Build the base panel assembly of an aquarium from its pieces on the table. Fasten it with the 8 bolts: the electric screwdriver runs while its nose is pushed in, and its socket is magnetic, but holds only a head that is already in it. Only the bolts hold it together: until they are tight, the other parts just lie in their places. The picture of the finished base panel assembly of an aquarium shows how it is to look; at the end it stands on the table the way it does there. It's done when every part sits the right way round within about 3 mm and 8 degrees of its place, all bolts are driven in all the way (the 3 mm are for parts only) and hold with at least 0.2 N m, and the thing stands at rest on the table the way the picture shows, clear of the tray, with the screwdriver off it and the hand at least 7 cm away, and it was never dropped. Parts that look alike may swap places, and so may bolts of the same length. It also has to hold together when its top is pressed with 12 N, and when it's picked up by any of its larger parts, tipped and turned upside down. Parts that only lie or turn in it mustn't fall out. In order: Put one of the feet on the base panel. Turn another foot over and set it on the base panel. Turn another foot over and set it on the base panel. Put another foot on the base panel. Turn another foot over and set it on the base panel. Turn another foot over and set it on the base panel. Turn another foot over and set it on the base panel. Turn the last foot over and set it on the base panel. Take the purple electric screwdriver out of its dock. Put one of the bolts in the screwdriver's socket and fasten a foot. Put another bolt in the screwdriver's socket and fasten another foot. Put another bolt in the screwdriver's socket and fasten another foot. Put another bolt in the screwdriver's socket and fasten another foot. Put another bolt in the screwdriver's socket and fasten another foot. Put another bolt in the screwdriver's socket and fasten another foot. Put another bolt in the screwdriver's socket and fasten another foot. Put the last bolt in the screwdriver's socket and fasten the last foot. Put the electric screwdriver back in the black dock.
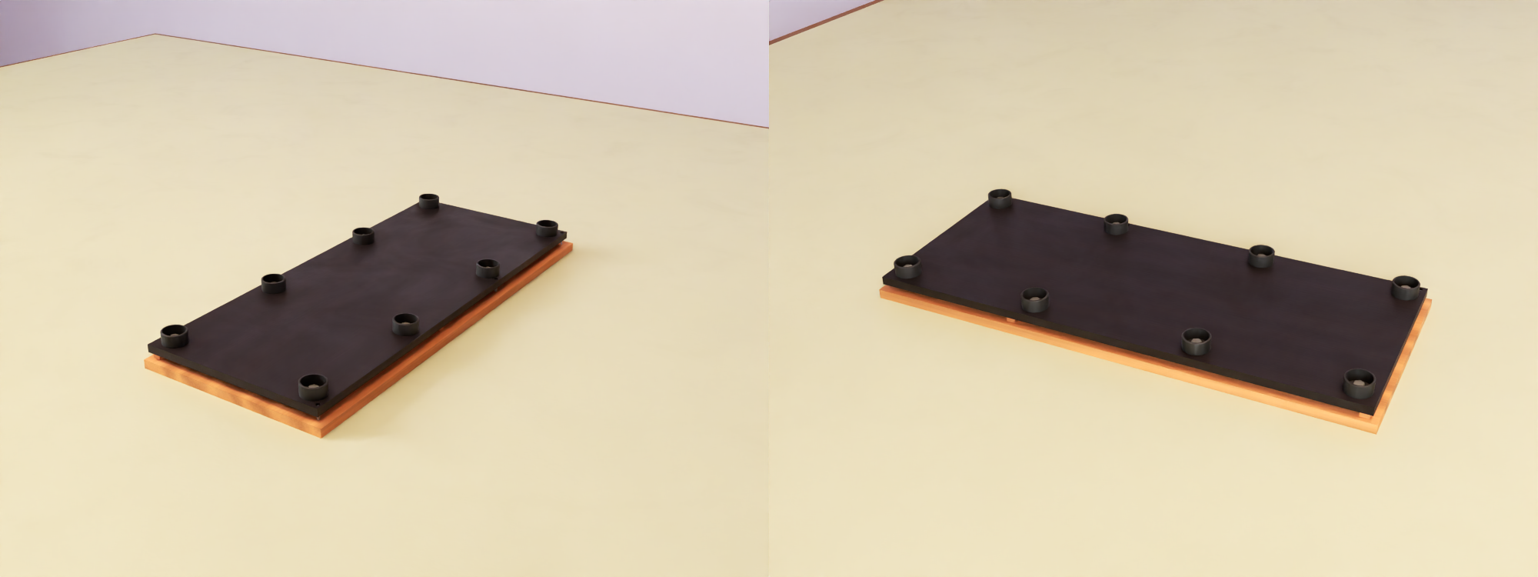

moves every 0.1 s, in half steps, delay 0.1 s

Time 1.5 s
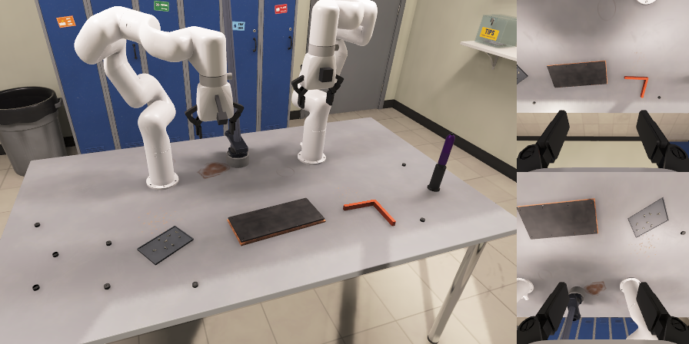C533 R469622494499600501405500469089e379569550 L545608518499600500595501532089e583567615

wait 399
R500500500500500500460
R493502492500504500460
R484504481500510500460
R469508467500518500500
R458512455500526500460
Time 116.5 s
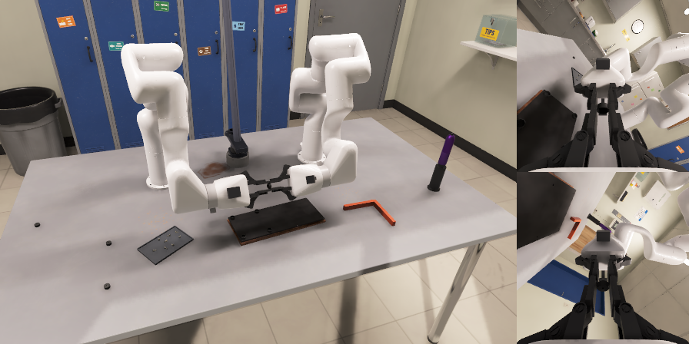C533 R506666486595500531482418554023e427574519 L513666488405500468482418554016e561575563

R498498501 L504498502
R492498498 L512500505
R474502492499500503500e499498503 L523502507501500497500
R451506484497500506500 L532504511503500494500
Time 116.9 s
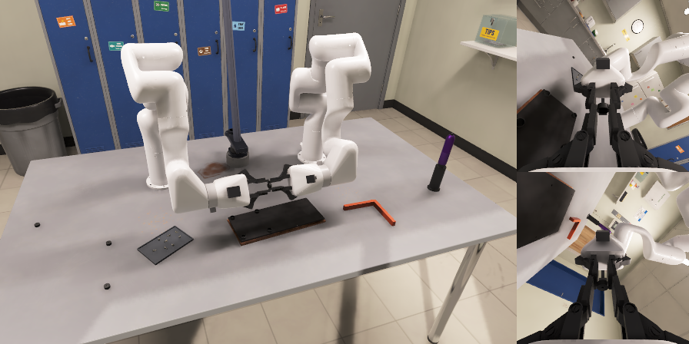C533 R505665486595499532482418554026e427574519 L513666489405500468481418554016e561575564

R430510483494500513505 L534506515506500487500
R413516479490502522500 L533512520508502479500
R402520479488502528500 L526516522511504471500
R396522477486502531500 L522520522515504466500
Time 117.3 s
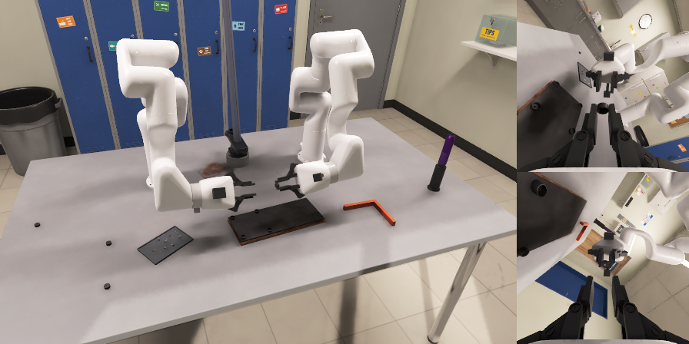C533 R492667483595509531489419557026e422572522 L520667492406510468475418551016e563572568

R395526478485502534497 L518520522517502465500
R396528477484502537500 L518520522516502463500
R395528478484502537500 L521518520514504464500
R392524477484502537500 L519520521516504463500
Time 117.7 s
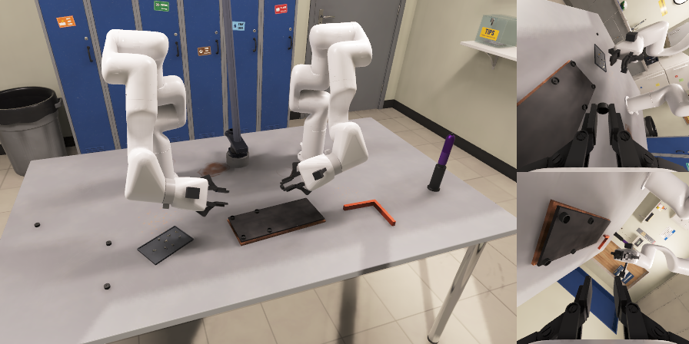C533 R470672479590534527509425565029e413567529 L525671496411535472456421543016e563567579

R389524477484502537500 L519520521516504463500
R389526477483502538500 L519518521516504463500
R392526477483502535500 L519520521514502464500
R389526477483504538500 L518520522516502463500
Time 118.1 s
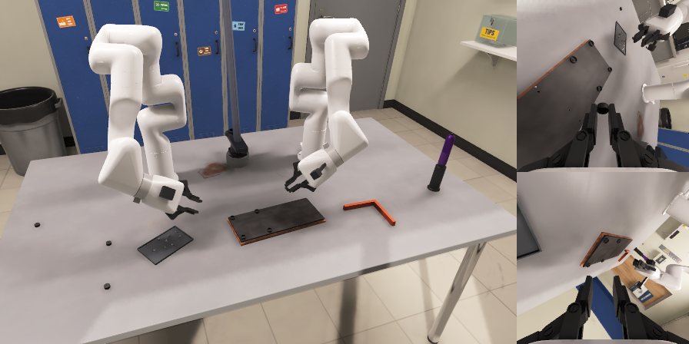C533 R448677475579558520528437573028e406565537 L529675501422559479438431536016e564565588

R389526477484504537500 L519520524516504463500
R391524476484502537500 L520518523517504465500
R390524474484502537500 L520520523517504465500
R393524475483502538500 L520520523516504463500
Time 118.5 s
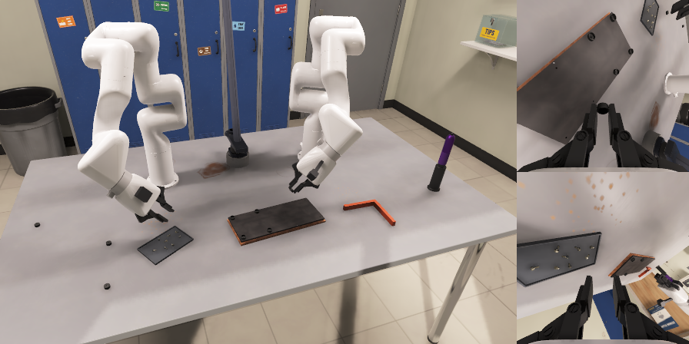C533 R425682470563577511543454578028e402564543 L534679505439578488423445531016e564564593

R394524476483504538500 L520518523516504463500
R391524476483504538500 L519520524517504465500
R392524477483504535500 L520520523517502465500
R399526478485502534500 L522518522517504465500
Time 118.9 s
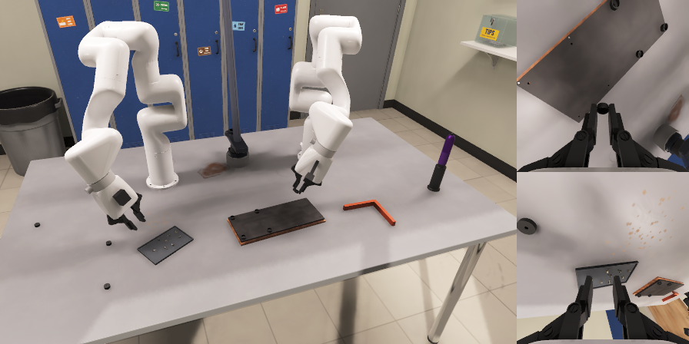C533 R403687466541591499554476581028e400564545 L538683510461592499411463528016e563564595

R407530480486502531500 L524518521516504463500
R431534485489502525500 L522518522517504465500
R453534491491502517500 L520518523517502465500
R478530494 L520520518514502469500
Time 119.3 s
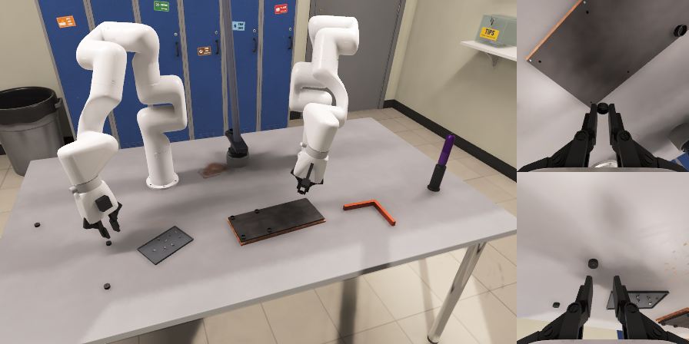C533 R384693462521597490558495581028e402565540 L543687515485598510405483527016e562564593

R492520498 L517526518512504472500
R499508498499502503500 L513532514509502481500
R500502500 L505530509506502487500
L503526505
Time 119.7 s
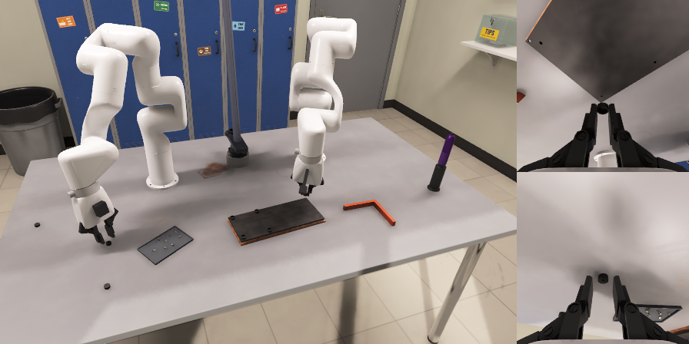C533 R381697461518598488559499581028e403566535 L546692518504598518404499528016e560565588

R500500500 L498516501
hold
L500502500
hold
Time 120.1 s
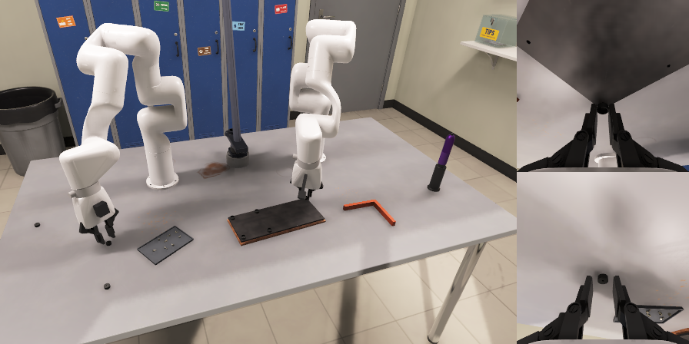C533 R381697462517598488559499580028e403566535 L546696518507598520404501528016e559566584

hold
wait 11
R500506500 L499504498
R500512500 L499506498
R500516500 L499508498
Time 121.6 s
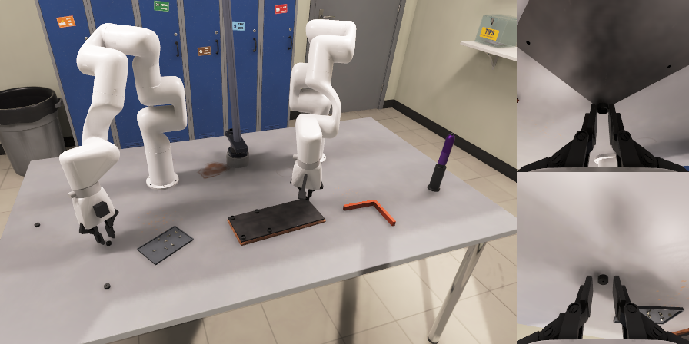C533 R381698462517598488559499581028e404566534 L546696518506598520404501528016e559566584

R499514498 L500508500500500500514
R500510500 L500506500500500500508
R500504500
hold
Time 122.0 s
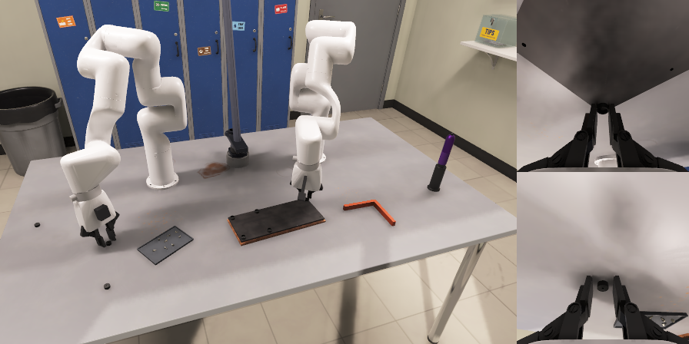C533 R381700462517598488559499580029e405567531 L546697518507598520404501528018e558566583

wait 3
R500502500
R500502500500500500481
hold
hold
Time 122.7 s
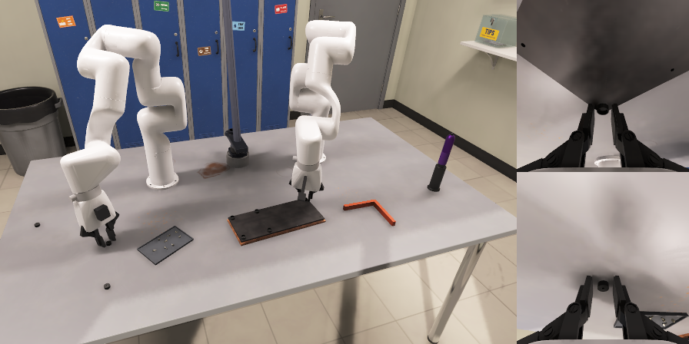C533 R381700461517598488559499580029e405567531 L546697518507598520404501528024e558567583

hold
R500504500
hold
hold
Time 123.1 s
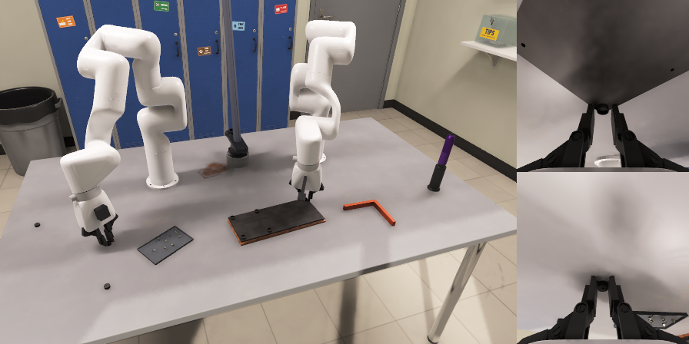C533 R381700461517598488559499580016e405567531 L546697518506598520404501528024e558567583

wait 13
R501500502 L500498500
R503494501 L500490500
R508484502501498497500 L499482498499500503500
R522472501503498494500 L497474495497500506500
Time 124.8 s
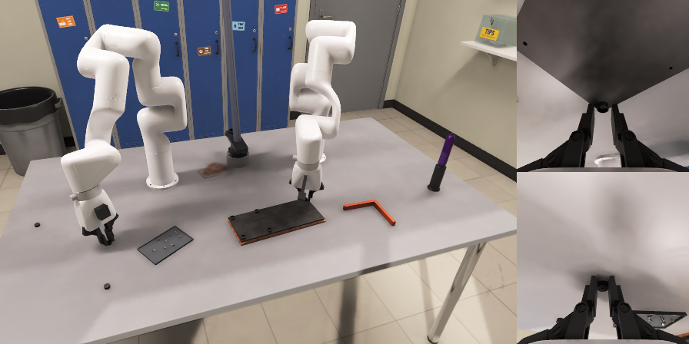C533 R382700462517598488559499580016e405566531 L546696518506598519404501528024e558566583

R542466508508498486500 L493472492494498513500
R568466514510498478500 L490470487490498522500
R589466518513498471500 L486474485488496528500
R604470523516496468500 L483478480487496533500
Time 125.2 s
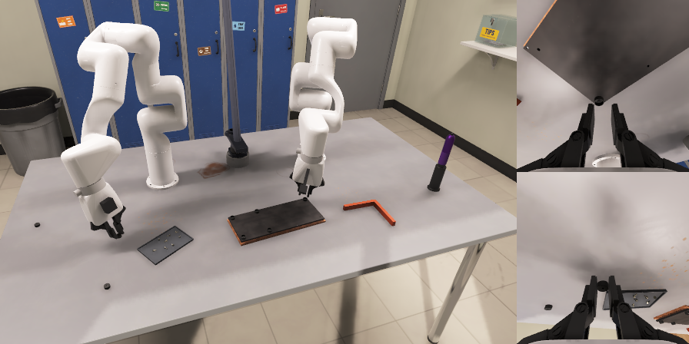C533 R392693464529596493558488581016e402565539 L545690516495599514404491527024e560565589

R608470523517496465500 L482482481485498534500
R611472523517496462500 L483480480483496535500
R613470522517496462500 L481480479483496535500
R610472522517496462500 L482482481484496537500
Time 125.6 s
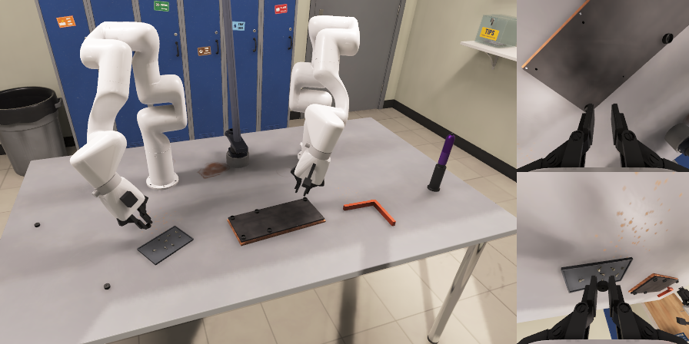C533 R415687468551586505550466580016e402564543 L541686512471596503408471527024e562564593

R609472520516496463500 L481480479483498535500
R611472519516498463500 L482478478483496535500
R613470520516498463500 L480478477484496537500
R612470521517496462500 L482480478484496537500
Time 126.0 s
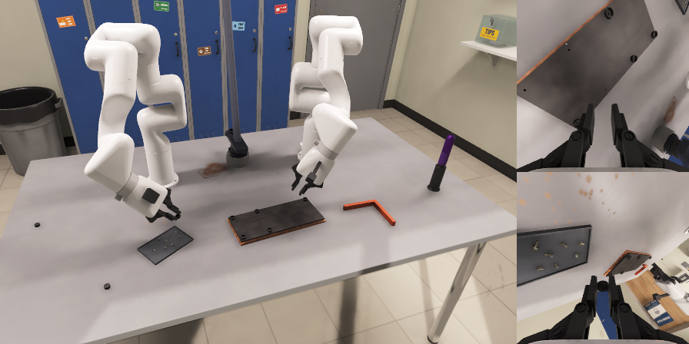C533 R437682472570570515537446576016e404565540 L537682508448585492417452530024e563564594

R610470522517496462500 L482480478484498537500
R608472523516498463500 L482480478486498536500
R607470521516498463500 L483478480486496536500
R608470523516498463500 L483478480483496535500
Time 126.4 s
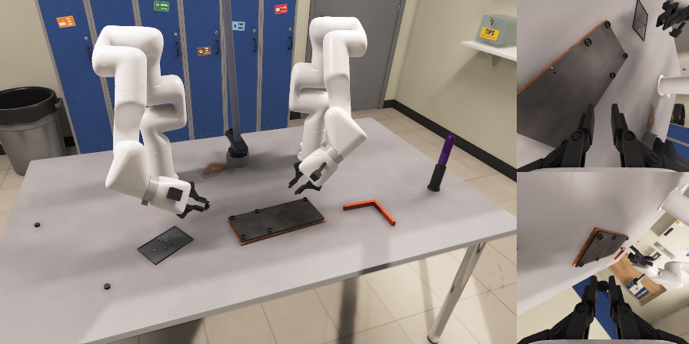C533 R460676477585548524519431569016e409566534 L533678503429568483431436534024e564565591

R607470521515498461500e544516460 L483478480483496535500
R608472523515498461500 L483478480484498537500
R607472521516498463500 L483478480484498537500
R604474520515498466500 L485480479486496536500
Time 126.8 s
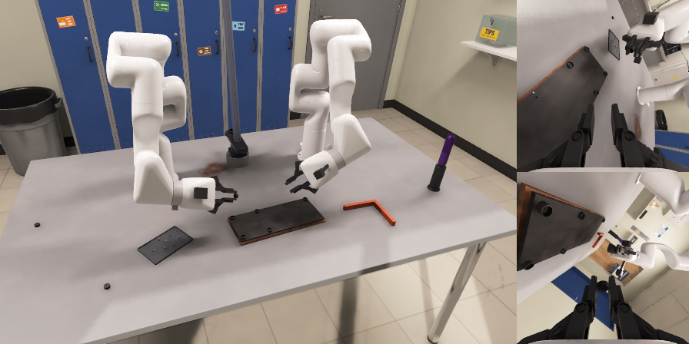C533 R482670481593521530498421561016e417569526 L529673499415546475448425541024e564566584

R598476521512500470500 L482478481486498536500e497518446
R586484520510500478500 L484478481486498536500
R569490515506500487500 L482480481486498536500
R547496512503502494500 L479482480487496533500
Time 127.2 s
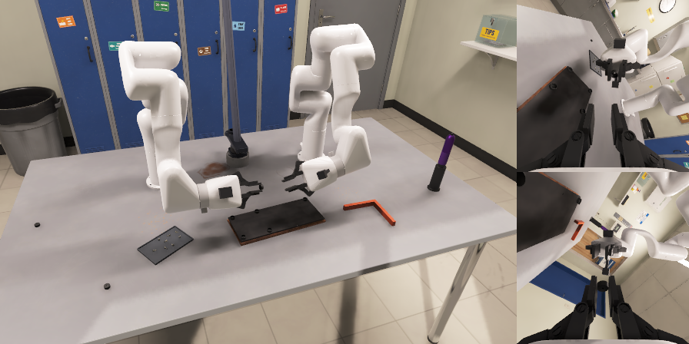C533 R501666485595502532483418554016e425573520 L525669494407520470467419548024e564569574

R528498509 L473484481488498528500
L468488484492500521500
L466494485495500512500
L470500492499500505500
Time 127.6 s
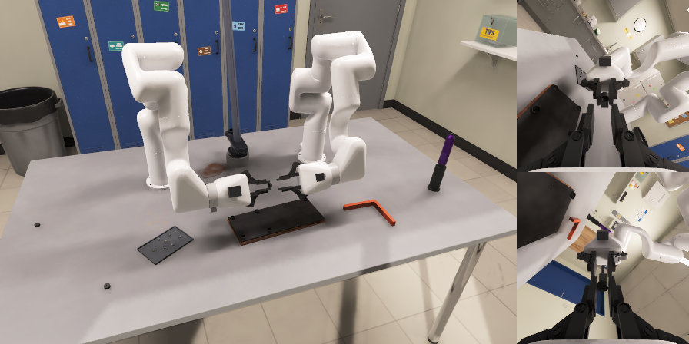C533 R506665487595500532482418554016e427574519 L520666490405502468480418554024e563574565

L478500494
hold
hold
L502500499
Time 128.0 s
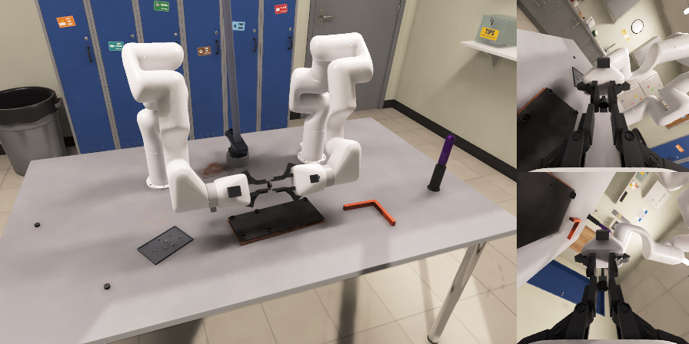C533 R506665487595500532482418554016e427574520 L516666489405500468481418554024e562575564

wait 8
L496498500
L490498499
L485498497
L486500496
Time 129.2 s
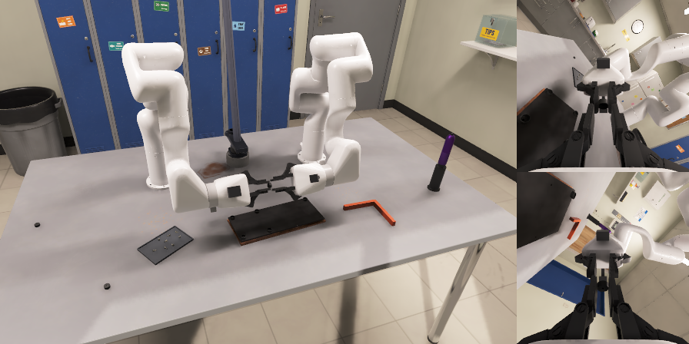C533 R506665486595500532482418554016e427574520 L515665489405500468481418554024e562574564

L489500497
L492500498
hold
hold
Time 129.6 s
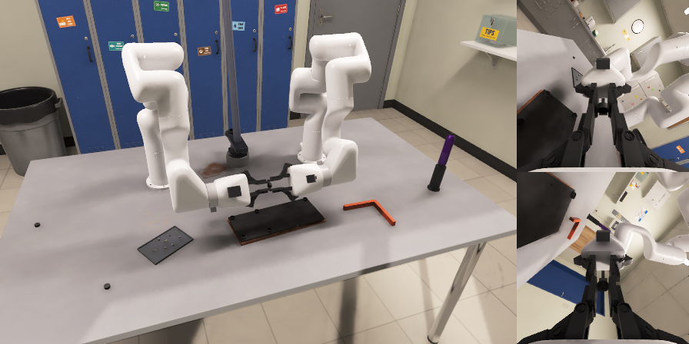C533 R506665486595500531482418554016e427574520 L513665489405501468481418554024e561574564

L497500499500500500486
hold
hold
hold
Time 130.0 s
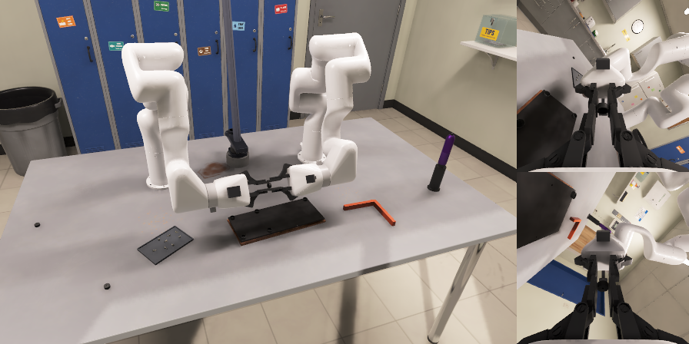C533 R506665486595500531482418554016e427574519 L513665488405500468481418554018e561575564

hold
hold
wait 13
R503500501500500500515
R503500501500500500510
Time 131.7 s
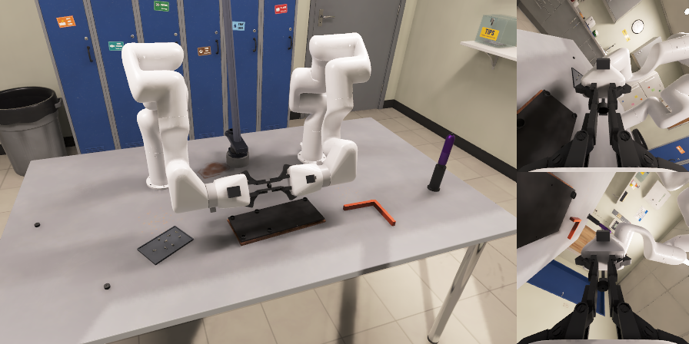C533 R506665486595500531482418554016e427574519 L513665488405500468481418554016e561575564

hold
hold
hold
L500500500
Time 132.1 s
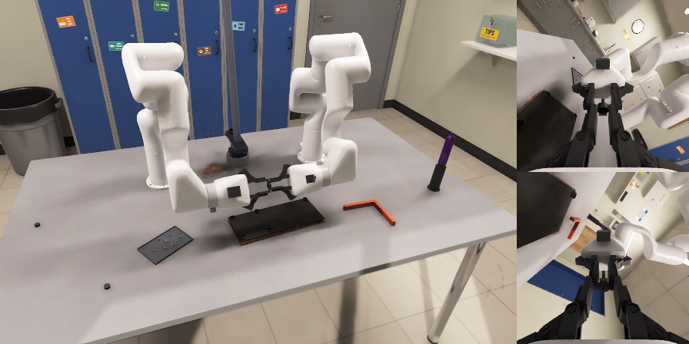C533 R506665486595500531482418554030e427574519 L513665488405501468481418554016e561574564

hold
hold
hold
hold
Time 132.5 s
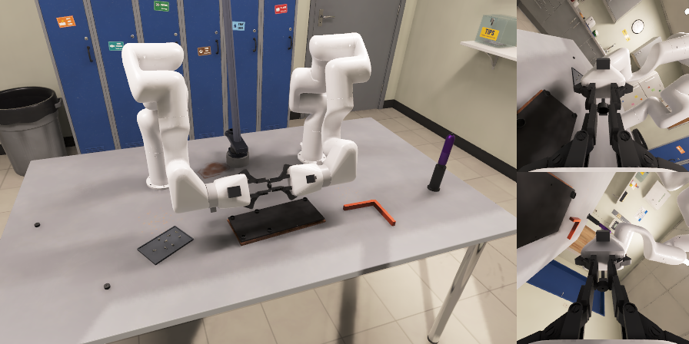C533 R506665486595500531482418554026e427574519 L513665488405501468481418554016e561574564

R497500499 L503498501
R489502497 L509498504
R471504487499500503505 L522500506502500499500
R451508475497500506500 L533506509503500494500
R435510464494500513500 L537508508506502487500
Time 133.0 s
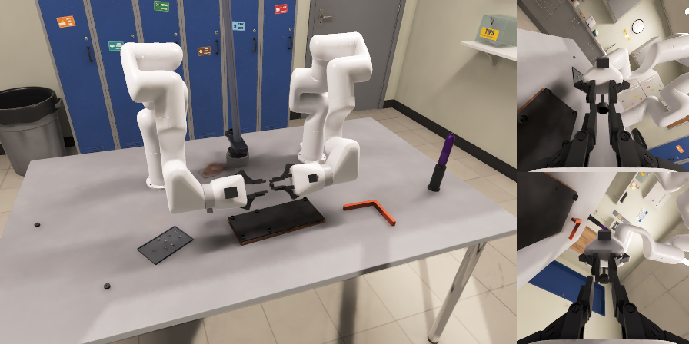C533 R502666485595501531483418554026e427574519 L516665489405501468481418553016e562574565

R423516455490502522500 L537512508508502479500
R413518446487502529496 L535516505511502471500
R408524442486502531500 L528520504513502467500
R407526441485502534500 L529520502516502463500
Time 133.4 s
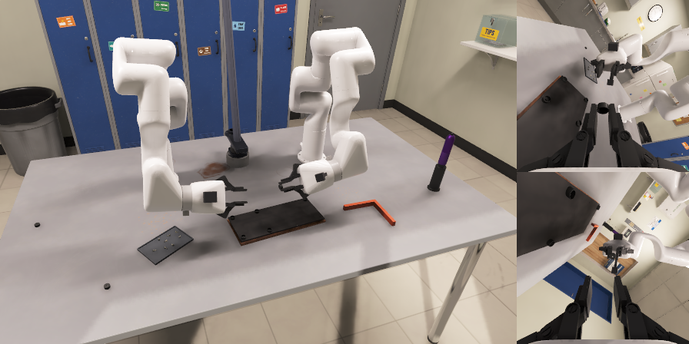C533 R485669476594518529497420561030e421572521 L523668491407518470468418548016e563571570

R407528441484502537500 L527522503516504463500
R410524441483502535500 L528520500516504463500
R408526442485502534500 L527520503516504463500
R405524440483502535500 L528518500514502464500
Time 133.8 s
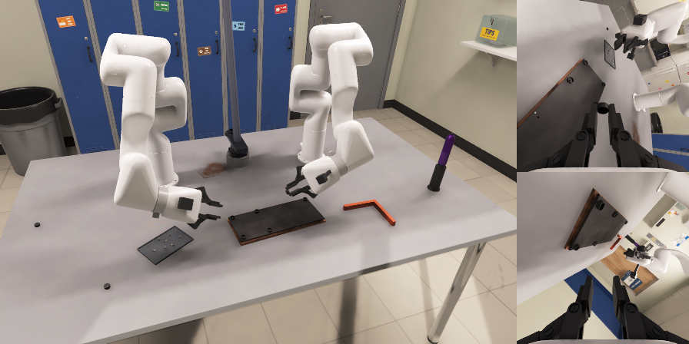C533 R466675464587544524517429569028e417570523 L529673492414545475449424541016e563568577

R407524443484502537500 L529520502516502463500
R407522441484504537500e501500502 L527520503516504463500
R409522440483504535500 L527518503515504466500
R409526440483502535500 L527520503515502466500
